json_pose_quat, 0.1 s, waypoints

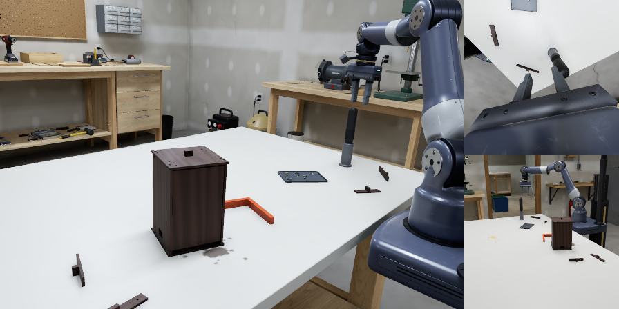R 461 -330 261, 0 0 -100, 96 -27 0, 41. Base. Camera -128 952 436, 65 -70 -29, -72 -69 6
{"arm": {"position": [0.461, -0.330, 0.261], "rotation": [0.000, 0.796, 0.605, 0.001], "gripper": 0.041}, "base": [0.000, 0.000, 0.000]}

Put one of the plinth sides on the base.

{"arm": {"position": [0.415, -0.281, 0.233], "rotation": [0.002, 0.909, 0.417, 0.001], "gripper": 0.022}}
